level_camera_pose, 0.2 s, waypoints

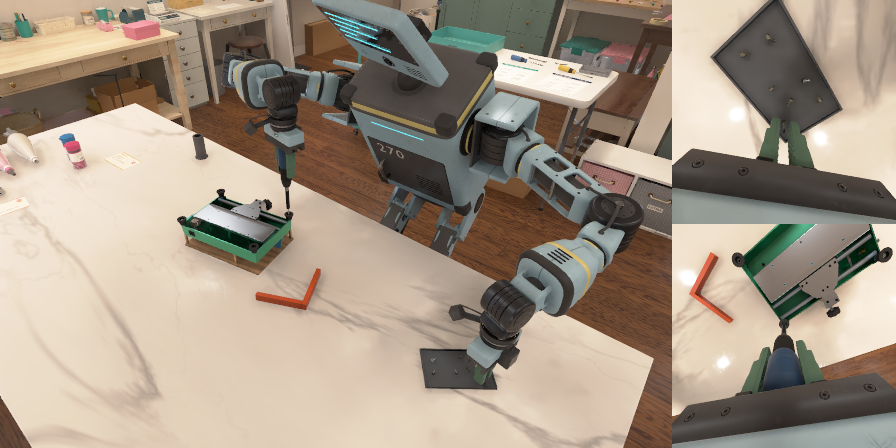R -128 591 1014, -1 100 -1, -64 0 77, 34. L 308 801 545, 0 100 0, 77 0 64, 13. Base. Camera 827, 0 60 80, 100 -1 0
R468648504499600499436500577034 L577700386500600500577500564013 B500500500

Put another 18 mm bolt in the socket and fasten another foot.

R468649504499600499436500577000 L576702387500600500576501565013
